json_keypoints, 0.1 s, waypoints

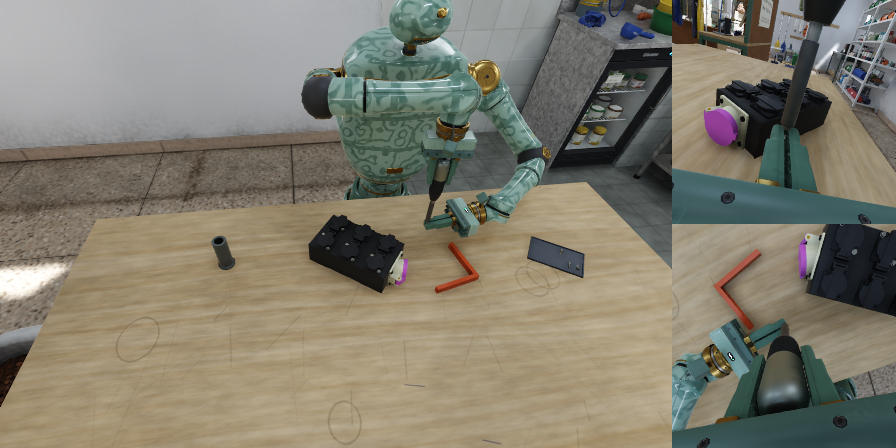R 483 5 267, 6 0 -100, -16 -99 -1, 34. L 482 14 103, 9 -99 -10, -100 -10 0, 3. Base. Camera 1116 -328 797, -69 8 -72, 12 99 1
{"right": {"points": [476.3, 5.6, 386.8, 487.6, 32.0, 267.2, 478.7, -21.6, 266.9]}, "left": {"points": [470.6, 133.2, 114.4, 470.8, 13.2, 102.9, 493.2, 15.4, 102.9]}, "base": [0.0, 0.0, 0.000]}

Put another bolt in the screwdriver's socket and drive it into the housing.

{"right": {"points": [476.7, 6.0, 383.4, 487.3, 27.2, 263.7, 480.0, -16.6, 263.5]}, "left": {"points": [470.3, 132.6, 115.2, 469.9, 12.5, 104.4, 493.8, 14.8, 104.4]}, "base": [0.1, 0.0, 0.000]}
